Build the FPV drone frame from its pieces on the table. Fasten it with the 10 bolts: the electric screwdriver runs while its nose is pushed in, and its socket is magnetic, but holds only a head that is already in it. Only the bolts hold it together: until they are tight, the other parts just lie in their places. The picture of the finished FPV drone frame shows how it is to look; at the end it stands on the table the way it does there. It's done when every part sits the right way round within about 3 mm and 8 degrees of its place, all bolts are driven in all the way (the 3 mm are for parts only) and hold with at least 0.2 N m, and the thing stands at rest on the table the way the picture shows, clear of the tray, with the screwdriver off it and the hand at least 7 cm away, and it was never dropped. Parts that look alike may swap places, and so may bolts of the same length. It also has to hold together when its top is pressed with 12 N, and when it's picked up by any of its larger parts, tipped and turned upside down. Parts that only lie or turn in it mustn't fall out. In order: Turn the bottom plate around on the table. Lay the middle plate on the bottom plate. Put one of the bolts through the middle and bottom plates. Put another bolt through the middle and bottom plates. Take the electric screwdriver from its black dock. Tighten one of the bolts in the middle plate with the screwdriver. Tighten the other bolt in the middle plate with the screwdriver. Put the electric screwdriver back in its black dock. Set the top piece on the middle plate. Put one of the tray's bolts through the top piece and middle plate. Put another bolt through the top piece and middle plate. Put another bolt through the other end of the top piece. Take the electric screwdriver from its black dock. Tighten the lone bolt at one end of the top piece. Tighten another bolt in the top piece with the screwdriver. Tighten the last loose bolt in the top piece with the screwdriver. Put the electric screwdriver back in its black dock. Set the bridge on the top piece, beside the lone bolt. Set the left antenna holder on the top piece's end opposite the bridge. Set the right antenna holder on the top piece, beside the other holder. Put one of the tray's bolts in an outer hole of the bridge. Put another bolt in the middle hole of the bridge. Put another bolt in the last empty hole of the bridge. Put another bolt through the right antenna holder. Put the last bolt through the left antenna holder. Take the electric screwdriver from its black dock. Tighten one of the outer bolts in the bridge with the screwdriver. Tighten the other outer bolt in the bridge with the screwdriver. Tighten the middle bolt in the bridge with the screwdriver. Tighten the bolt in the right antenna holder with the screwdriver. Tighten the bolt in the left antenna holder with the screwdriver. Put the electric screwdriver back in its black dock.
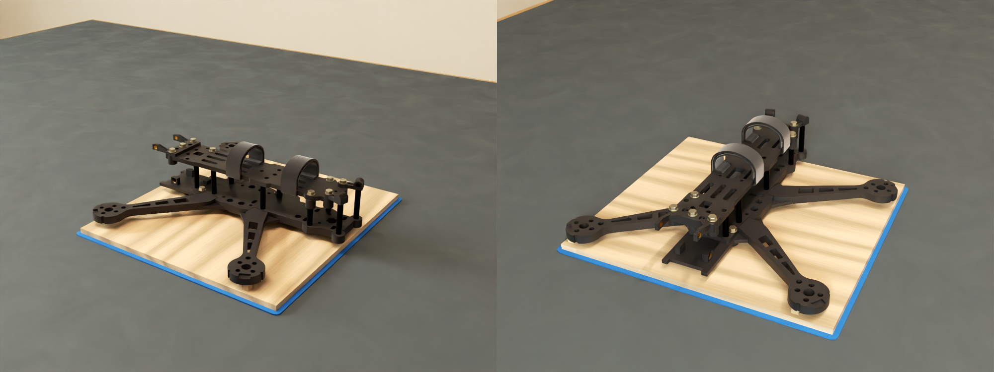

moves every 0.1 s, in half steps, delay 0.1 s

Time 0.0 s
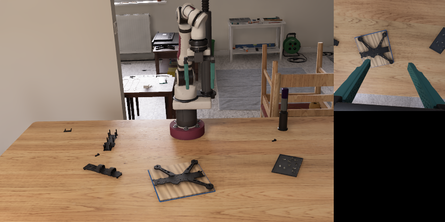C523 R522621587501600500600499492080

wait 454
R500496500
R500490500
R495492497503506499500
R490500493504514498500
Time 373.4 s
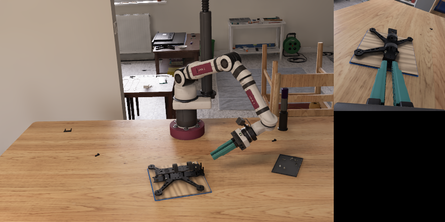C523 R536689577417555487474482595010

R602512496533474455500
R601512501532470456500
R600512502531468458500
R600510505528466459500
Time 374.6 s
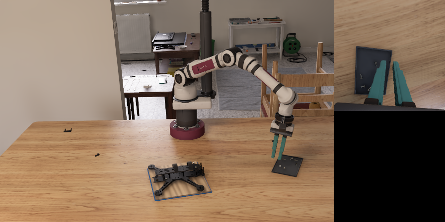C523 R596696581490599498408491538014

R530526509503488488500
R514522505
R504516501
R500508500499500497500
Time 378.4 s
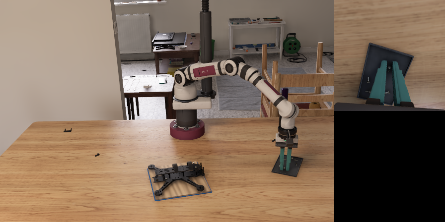C523 R602708579500600500403500526011

hold
hold
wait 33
R499498502
R499490502
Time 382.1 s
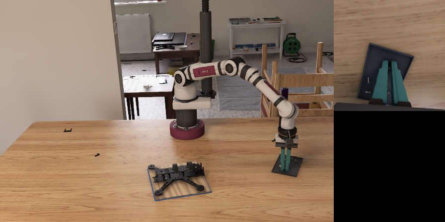C523 R602708579500600500403500526006

R498474499
R497456498501504498500
R488448492504516498500
R474448485509530497500
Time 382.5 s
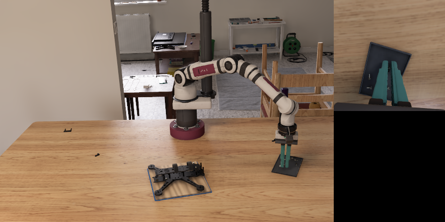C523 R602703579501600500404501527006

R459458479514546493500
R445472475520560492500
R435484471524572490500
R430492467527578489500
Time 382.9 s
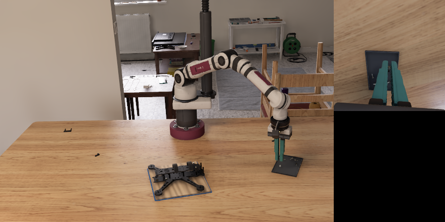C523 R594694575507599509417501556006

R429494469528578490500
R429496473528578490500
R429496476531576490500
R428494478533576491500
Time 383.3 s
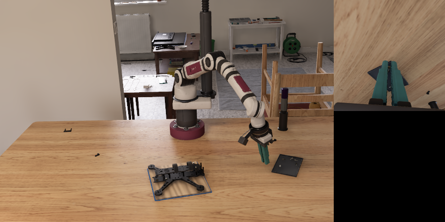C523 R577692568527594520467489594006

R429492481534576489500
R429492483534576489500
R431494485537574489500
R431494485539572488500
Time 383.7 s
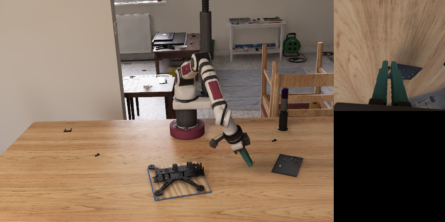C523 R564691565545586522514469594006

R430494486541572486500
R431494492542570485500
R430494493543570483500
R431494495544568481500
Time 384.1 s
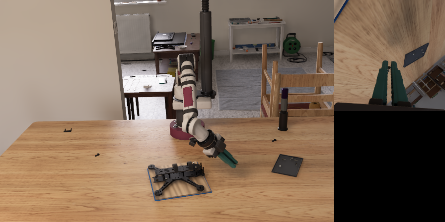C523 R549689562565574517552441562006

R433494496543568479500
R432496497545566477500
R431494499546564475500
R433492503547564474500
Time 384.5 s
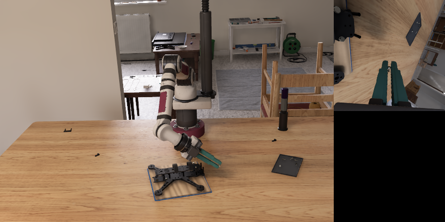C523 R532688561582557499557418502006

R433494503548564472500
R435494504547562469500
R435494507545560465500
R435494507546560464500
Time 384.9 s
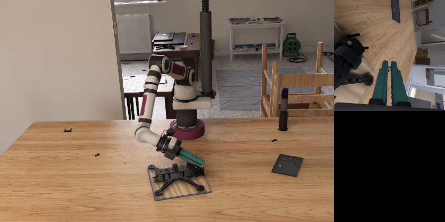C523 R518686562587542476527417452006

R436494510546558461500
R437494511544558460500
R438494513544558457500
R437494515543556454500
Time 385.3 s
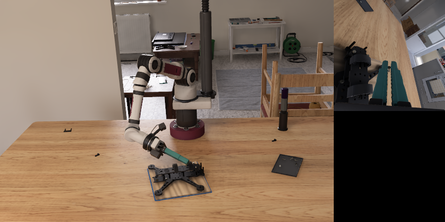C523 R504685564581529449477437426006

R436494517540556452500
R438494516538556451500
R443498517534552453500
R450502517528544459500
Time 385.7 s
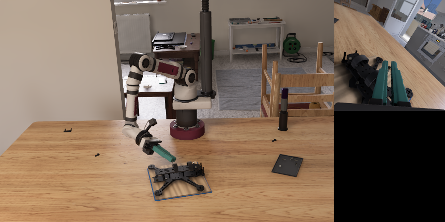C523 R490684568564521426430476433006

R461512515520534467500
R474522509513524477500
R487528505508512488500
R496528502
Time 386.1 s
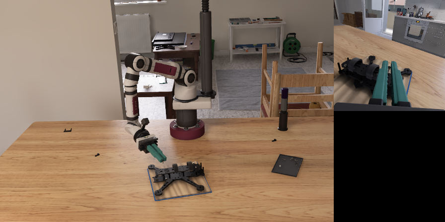C523 R483687571550518415414501449006

R499524502
R500518500
R500510500500502500500
hold
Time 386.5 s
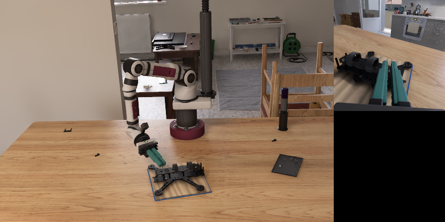C523 R482692571550519415414502449006

hold
hold
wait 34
R499502502504500498500
R499504502506502499500
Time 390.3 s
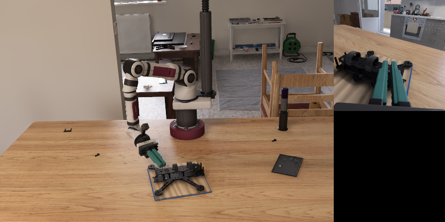C523 R483692571549519415413502450006

R500504500
R502504501
R502504501
R500504500501500498500
